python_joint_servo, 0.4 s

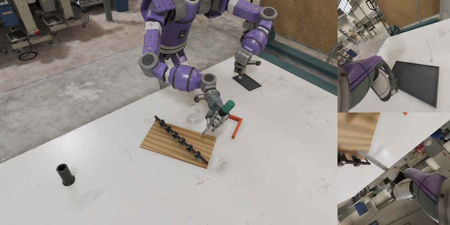R joints 86 38 -62 81 -16 -63 -29, 726 -339 947, 51 -86 10, 81 43 -41, 0, tips 35 64 103, 20 38 67, 6 37 67, -10 35 60. L joints 113 32 -107 102 93 -103 -151, 408 169 787, 6 0 -100, 72 -70 4, 0, tips 18 -40 105, 19 -53 107, 7 -45 63, -10 -43 55. Torso joints 370. Base. Camera 1149 -800 1596, -61 39 -69, 53 85 1
right.servo_j([1.506, 0.663, -1.081, 1.421, -0.275, -1.091, -0.499])
right.gripper.move(0.000)
right.move_thumb(0.035, 0.064, 0.103)
right.move_index(0.020, 0.038, 0.067)
right.move_middle(0.006, 0.037, 0.067)
right.move_ring(-0.010, 0.035, 0.060)
left.servo_j([1.973, 0.558, -1.866, 1.774, 1.628, -1.793, -2.643])
left.gripper.move(0.000)
left.move_thumb(0.018, -0.040, 0.105)
left.move_index(0.019, -0.053, 0.107)
left.move_middle(0.007, -0.045, 0.063)
left.move_ring(-0.010, -0.043, 0.055)
torso.move(0.370)
base.move(0.000, 0.000, 0.000)

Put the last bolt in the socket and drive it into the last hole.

right.servo_j([1.543, 0.626, -1.058, 1.453, 0.089, -1.056, -0.649])
right.move_thumb(0.034, 0.064, 0.102)
right.move_index(0.020, 0.046, 0.057)
right.move_middle(0.005, 0.045, 0.060)
right.move_ring(-0.010, 0.044, 0.053)
left.servo_j([2.007, 0.545, -1.891, 1.843, 1.460, -1.716, -2.660])
left.move_thumb(0.018, -0.044, 0.103)
left.move_index(0.020, -0.048, 0.105)
left.move_middle(0.007, -0.044, 0.063)
left.move_ring(-0.010, -0.043, 0.056)
torso.move(0.372)
